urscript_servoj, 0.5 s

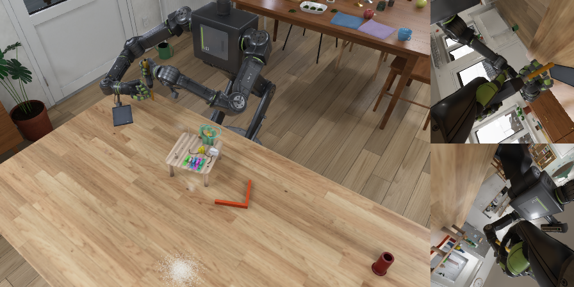R joints 53 44 -62 71 -21 90 -11, 466 -123 934, 27 96 8, -96 27 0, 0, tips 18 40 106, 19 53 108, 7 44 69, -10 41 61, -22 40 55. L joints 63 13 -47 91 103 -61 -120, 478 -140 1057, 49 -82 -30, 87 49 7, 0, tips 65 -96 79, 21 -30 73, 5 -28 61, -11 -27 55, -27 -34 64. Torso joints 365. Base. Camera 1253 895 1890, -55 -43 -71, -60 80 -2
servoj([0.9184, 0.7720, -1.0771, 1.2366, -0.3647, 1.5704, -0.1873]) # right
rq_move(255) # right
set_thumb([0.018, 0.040, 0.106]) # right
set_index([0.019, 0.053, 0.108]) # right
set_middle([0.007, 0.044, 0.069]) # right
set_ring([-0.010, 0.041, 0.061]) # right
set_little([-0.022, 0.040, 0.055]) # right
servoj([1.0916, 0.2228, -0.8264, 1.5839, 1.7926, -1.0661, -2.1031]) # left
rq_move(255) # left
set_thumb([0.065, -0.096, 0.079]) # left
set_index([0.021, -0.030, 0.073]) # left
set_middle([0.005, -0.028, 0.061]) # left
set_ring([-0.011, -0.027, 0.055]) # left
set_little([-0.027, -0.034, 0.064]) # left
set_torso([0.365])
set_base([0.000, 0.000, 0.0000])

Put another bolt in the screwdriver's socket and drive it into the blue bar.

servoj([0.9841, 0.7134, -1.1384, 1.1711, -0.4426, 1.6493, -0.1293]) # right
set_thumb([0.018, 0.041, 0.106]) # right
set_index([0.019, 0.051, 0.107]) # right
set_middle([0.007, 0.044, 0.068]) # right
set_ring([-0.010, 0.041, 0.060]) # right
set_little([-0.021, 0.040, 0.055]) # right
servoj([1.1145, 0.1739, -0.8042, 1.4723, 1.8995, -1.1972, -2.2379]) # left
set_thumb([0.064, -0.096, 0.080]) # left
set_index([0.021, -0.030, 0.068]) # left
set_middle([0.005, -0.030, 0.060]) # left
set_ring([-0.012, -0.028, 0.052]) # left
set_little([-0.027, -0.035, 0.062]) # left
set_base([0.000, 0.000, 0.0001])
